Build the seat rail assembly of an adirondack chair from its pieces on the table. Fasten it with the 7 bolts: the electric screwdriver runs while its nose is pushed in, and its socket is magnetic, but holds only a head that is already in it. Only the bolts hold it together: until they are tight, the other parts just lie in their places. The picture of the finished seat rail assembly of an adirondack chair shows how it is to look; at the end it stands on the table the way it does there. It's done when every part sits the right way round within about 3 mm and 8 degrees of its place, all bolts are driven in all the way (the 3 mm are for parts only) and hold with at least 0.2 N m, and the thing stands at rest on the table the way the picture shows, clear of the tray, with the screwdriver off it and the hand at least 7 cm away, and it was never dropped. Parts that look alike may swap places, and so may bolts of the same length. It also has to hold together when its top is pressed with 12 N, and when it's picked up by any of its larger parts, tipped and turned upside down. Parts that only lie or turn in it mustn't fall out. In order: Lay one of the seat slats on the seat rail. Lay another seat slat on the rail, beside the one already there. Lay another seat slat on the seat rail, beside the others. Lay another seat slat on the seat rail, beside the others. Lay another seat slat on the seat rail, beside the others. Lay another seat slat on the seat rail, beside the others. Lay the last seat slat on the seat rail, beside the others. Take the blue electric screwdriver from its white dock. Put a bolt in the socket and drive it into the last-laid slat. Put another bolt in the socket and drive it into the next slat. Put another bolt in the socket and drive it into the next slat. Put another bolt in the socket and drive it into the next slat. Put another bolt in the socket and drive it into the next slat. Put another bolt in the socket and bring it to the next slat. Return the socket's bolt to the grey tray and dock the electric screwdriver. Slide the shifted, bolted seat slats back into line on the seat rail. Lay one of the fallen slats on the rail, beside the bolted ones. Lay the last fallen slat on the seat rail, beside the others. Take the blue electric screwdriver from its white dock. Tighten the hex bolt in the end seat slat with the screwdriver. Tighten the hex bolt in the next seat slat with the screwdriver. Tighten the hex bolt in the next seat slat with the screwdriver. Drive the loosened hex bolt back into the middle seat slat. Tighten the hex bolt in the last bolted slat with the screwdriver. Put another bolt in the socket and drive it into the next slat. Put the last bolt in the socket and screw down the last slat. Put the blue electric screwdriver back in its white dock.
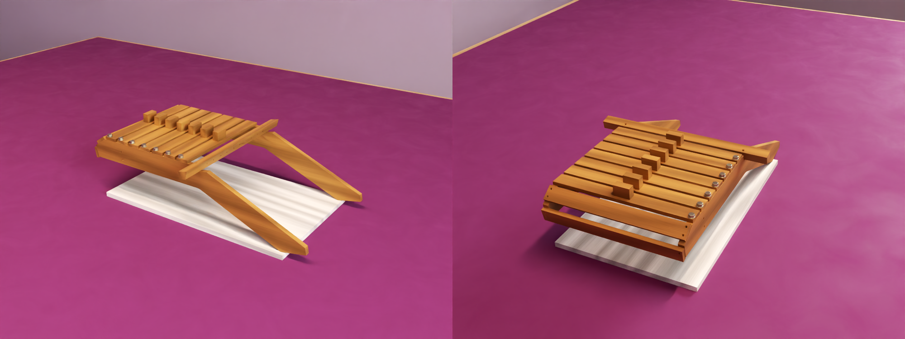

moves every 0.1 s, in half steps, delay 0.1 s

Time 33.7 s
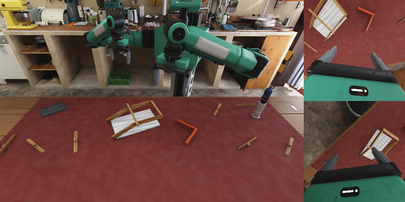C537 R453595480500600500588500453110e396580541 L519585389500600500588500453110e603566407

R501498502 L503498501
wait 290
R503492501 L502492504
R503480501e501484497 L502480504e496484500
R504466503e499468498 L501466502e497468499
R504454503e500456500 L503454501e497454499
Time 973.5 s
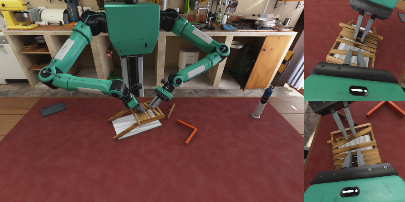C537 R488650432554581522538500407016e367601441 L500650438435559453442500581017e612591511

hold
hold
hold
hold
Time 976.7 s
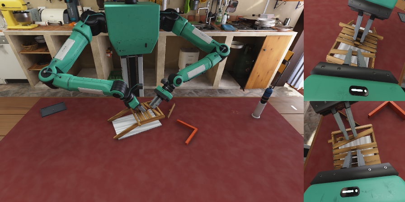C537 R488650433553581524541500409016e369601440 L500650438435559453442500581017e612591511

hold
hold
hold
hold
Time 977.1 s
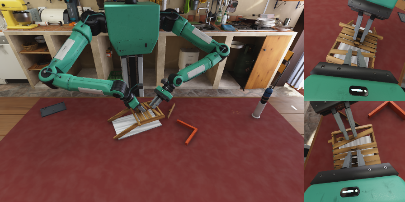C537 R488650433553581524541500409016e369601440 L500650438435559453442500581017e612591511

hold
hold
hold
hold
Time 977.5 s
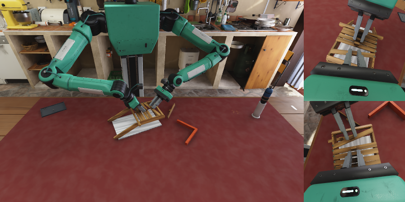C537 R488650433553581524541500409016e369601440 L500650438435559453442500581017e612591511

hold
hold
hold
hold
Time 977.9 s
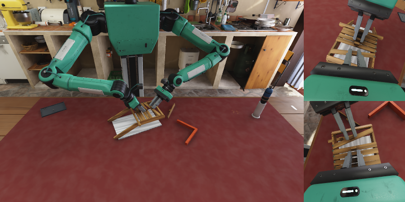C537 R488650433553581524541500409016e369601440 L500650438435559453442500581017e612591511

hold
hold
hold
hold
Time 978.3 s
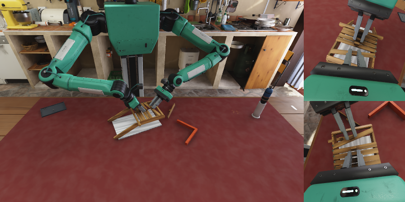C537 R488650433553581524541500409016e369601440 L500650438435559453442500581017e612591511

hold
hold
hold
hold
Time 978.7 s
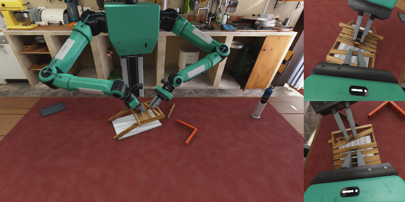C537 R488650433553581524541500409016e369601440 L500650438435559453442500581017e612591511

hold
hold
hold
hold
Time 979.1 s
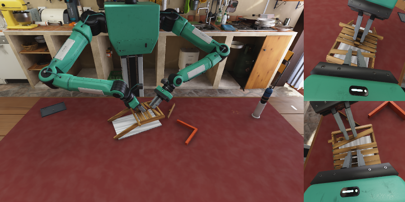C537 R488650433553581524541500409016e369601440 L500650438435559453442500581017e612591511

hold
hold
hold
hold
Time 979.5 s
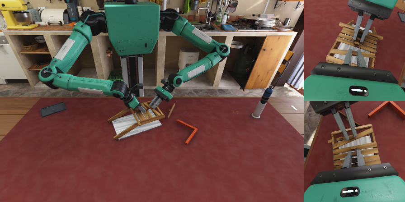C537 R488650433553581524541500409016e369601440 L500650438435559453442500581017e612591511

hold
hold
hold
hold
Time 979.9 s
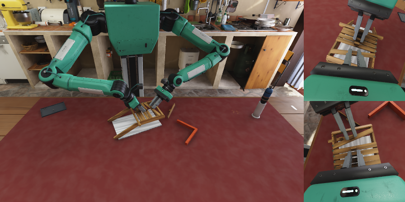C537 R488650433553581524541500409016e369601440 L500650438435559453442500581017e612591511

hold
hold
hold
hold
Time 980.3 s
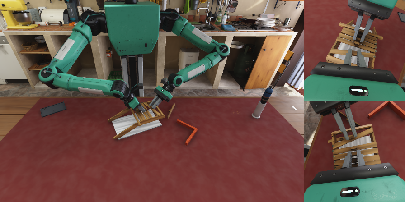C537 R488650433553581524541500409016e369601440 L500650438435559453442500581017e612591511

hold
hold
hold
hold
